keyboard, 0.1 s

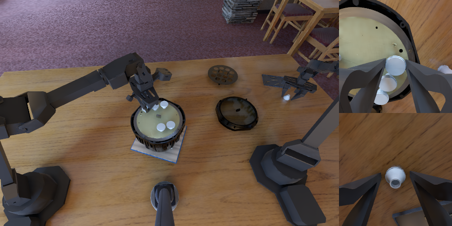R 657 647 583, 0 100 0, -87 0 49, 46. L -92 480 376, 1 100 -3, -57 3 82, 31. Head -6 54. Camera 659, 0 81 59, 100 0 0

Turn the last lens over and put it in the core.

R> x2 L> x1
